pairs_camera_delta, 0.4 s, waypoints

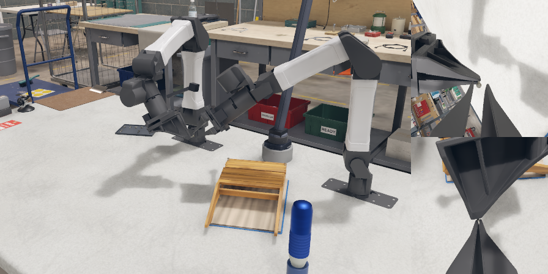R -52 -4 1264, 46 89 2, -17 11 -98, 1. L -24 -10 1259, -80 56 20, 57 82 -1, 16. Camera 618, -2 -92 -38

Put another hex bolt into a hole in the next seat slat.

R: position x=+0 y=+0 z=+0 grip=-1 | L: position x=-3 y=+2 z=-1 rotation rx=+0.0 ry=-0.1 rz=-0.1
